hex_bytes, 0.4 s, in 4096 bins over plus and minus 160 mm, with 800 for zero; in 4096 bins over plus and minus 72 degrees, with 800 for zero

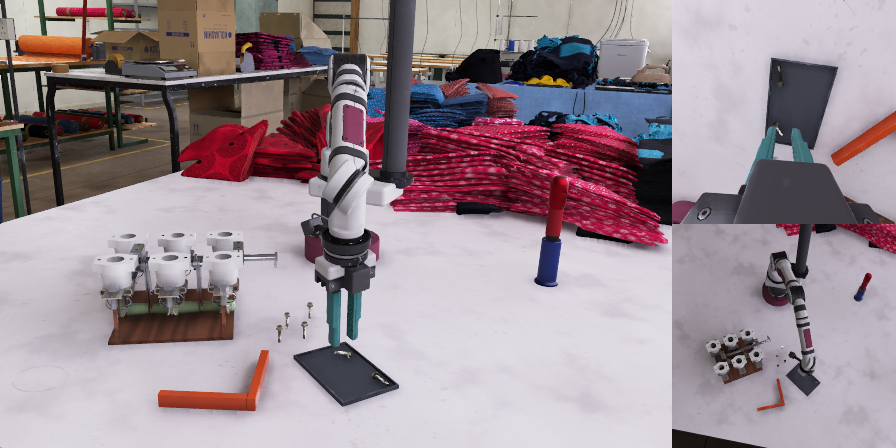R 23 443 850, 1 99 16, -83 10 -54, 22. Camera 495, 1 30 95, 100 -3 0

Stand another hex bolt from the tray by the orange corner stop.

A997808287FAA2870DBAD
